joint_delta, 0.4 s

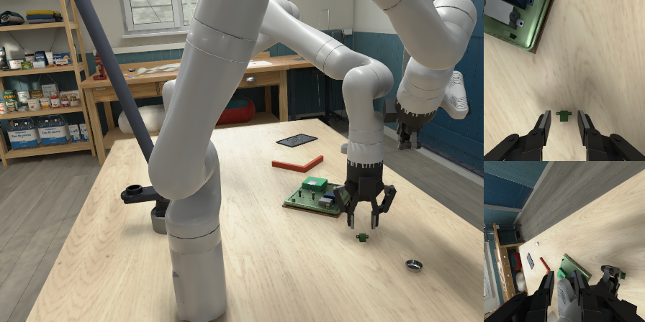R joints -26 24 -21 110 -50 49 23, 519 -200 1004, 24 66 -71, -24 -67 -71, 30. L joints 47 60 -16 57 15 64 -135, 439 -189 811, 0 0 -100, 95 -30 0, 40. Camera 71 -945 1265, 12 93 -34, 99 -16 -7

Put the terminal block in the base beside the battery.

L501510503507501483499500
